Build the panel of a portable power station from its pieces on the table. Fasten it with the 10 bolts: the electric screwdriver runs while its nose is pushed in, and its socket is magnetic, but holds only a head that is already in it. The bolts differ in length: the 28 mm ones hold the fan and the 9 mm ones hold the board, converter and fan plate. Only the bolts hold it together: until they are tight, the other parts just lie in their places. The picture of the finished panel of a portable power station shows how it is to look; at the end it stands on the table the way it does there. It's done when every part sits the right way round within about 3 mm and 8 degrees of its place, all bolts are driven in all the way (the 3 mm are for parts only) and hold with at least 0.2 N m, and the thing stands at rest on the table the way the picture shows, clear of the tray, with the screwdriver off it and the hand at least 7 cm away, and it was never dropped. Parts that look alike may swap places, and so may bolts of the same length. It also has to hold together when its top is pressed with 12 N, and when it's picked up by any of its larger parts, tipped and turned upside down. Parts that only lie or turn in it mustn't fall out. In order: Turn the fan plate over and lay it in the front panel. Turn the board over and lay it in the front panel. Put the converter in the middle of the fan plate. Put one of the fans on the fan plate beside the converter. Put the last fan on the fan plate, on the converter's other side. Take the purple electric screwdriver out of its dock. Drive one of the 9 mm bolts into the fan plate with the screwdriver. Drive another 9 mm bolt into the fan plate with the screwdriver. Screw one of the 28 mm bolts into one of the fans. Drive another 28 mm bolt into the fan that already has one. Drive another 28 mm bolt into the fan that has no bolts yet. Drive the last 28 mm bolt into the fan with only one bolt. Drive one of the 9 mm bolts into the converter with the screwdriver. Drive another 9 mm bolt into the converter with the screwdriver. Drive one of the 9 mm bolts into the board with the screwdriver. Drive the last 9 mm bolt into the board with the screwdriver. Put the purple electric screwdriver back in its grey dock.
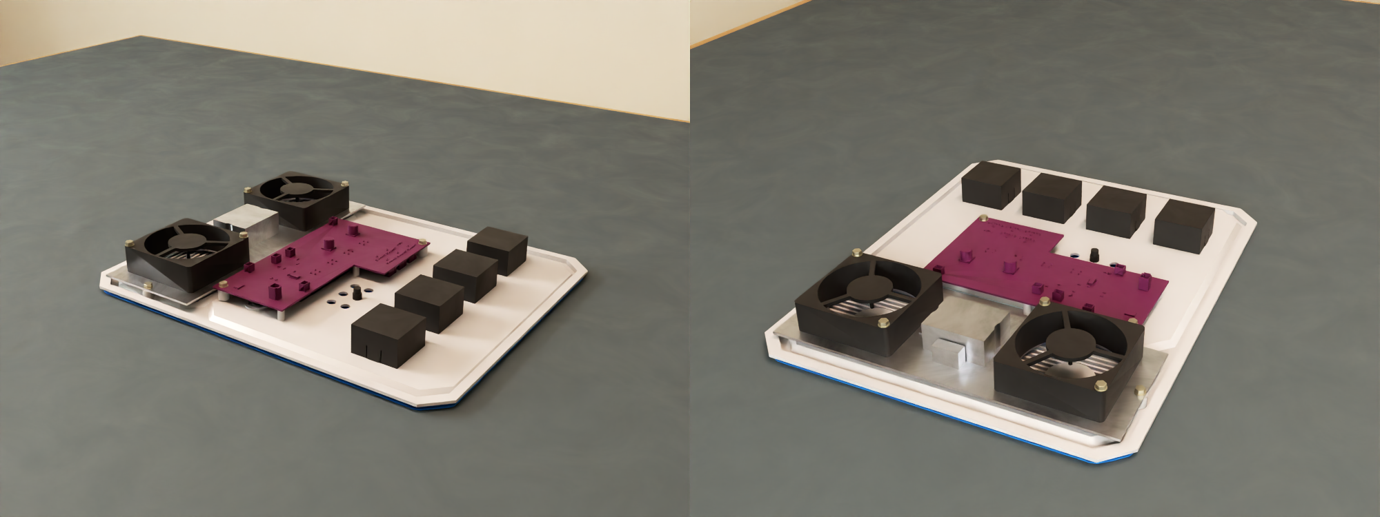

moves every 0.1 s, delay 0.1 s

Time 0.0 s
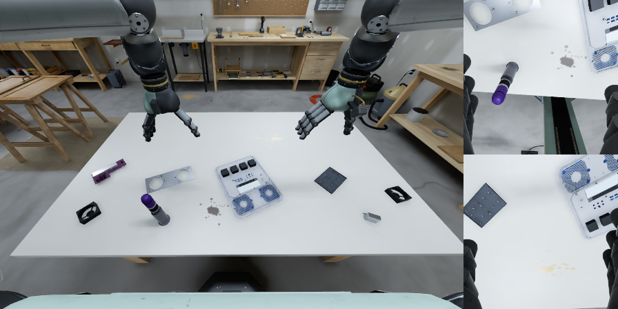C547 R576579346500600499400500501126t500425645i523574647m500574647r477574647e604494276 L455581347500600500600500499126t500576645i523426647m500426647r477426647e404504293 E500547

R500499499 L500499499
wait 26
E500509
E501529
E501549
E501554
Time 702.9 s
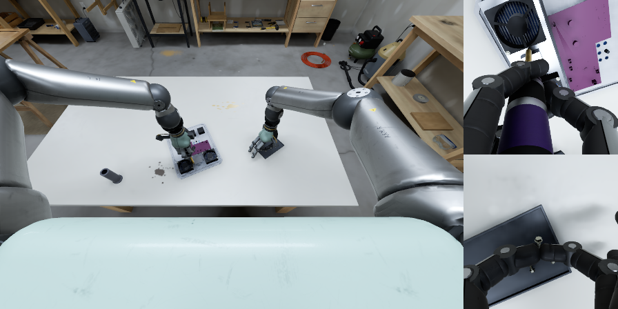C561 R547680356499598478404493473000t500491628i523577645m500506630r477578645e579571317 L452656343504600507502493600024t500508644i523498647m500467646r477510640e395542308 E500560

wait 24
R500498498 L500500499
R500498497500503500500 L500498499
R500497495500508500500 L500497499
R501494491501516500500 L501497499
R501492487502523500500
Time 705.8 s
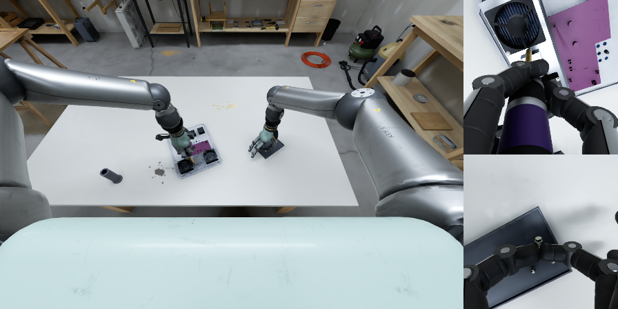C561 R547679354496598479401493486000t500491628i523577645m500506630r477578645e584570315 L452655343504600507502493600024t500509644i523498647m500467646r477510640e395542308 E500560

R500491485501528501500 L500498499
R499490483500533501500
R499489483500536501500 L499499498
R499489482499536502500e533505482 L501499498
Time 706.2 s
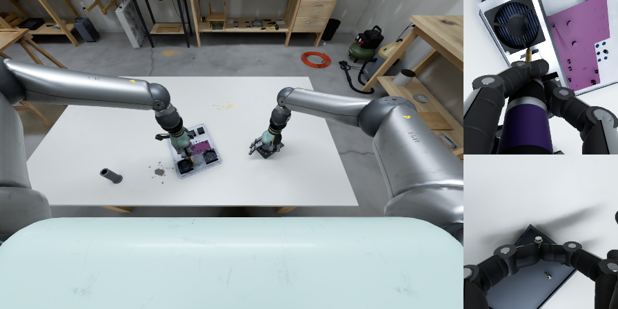C561 R546675348487598484406493533000t500491628i523577645m500506630r477578645e599573309 L451655343504600507502493600024t500509644i523498647m500467646r477510640e395542308 E500560

R499489482498536503500 L501499499
R499490482496536504500 L501498501
R499490483495536505500 L500498500
R499491484495535506500 L499499497
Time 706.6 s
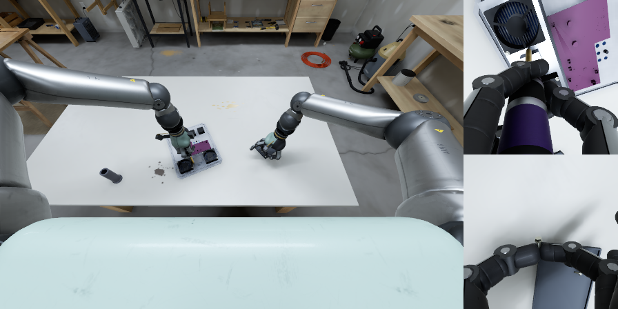C561 R545670341475596490437492577000t500491628i523577645m500505630r477578645e612575299 L452655343504600507502493600024t500508644i523498647m500467646r477510640e395542308 E500560

R497491485495534508500e526505475 L500499497
R495492486495532512500 L502498499
R491495489496530517500 L500498500
R489498493498527521500 L498499499
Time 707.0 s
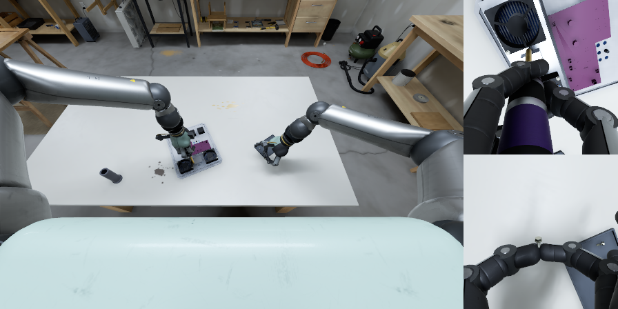C561 R542667336456590501483491598000t500491628i523577645m500505630r477578645e624578286 L452655343504600507502493600024t500509644i523498647m500467646r477510640e395542308 E500560

R486500497499524525500 L499499498
R484502500501520528500 L502499497
R483504503503516531500 L501499500
R482506505504514533500e500525476 L498499501
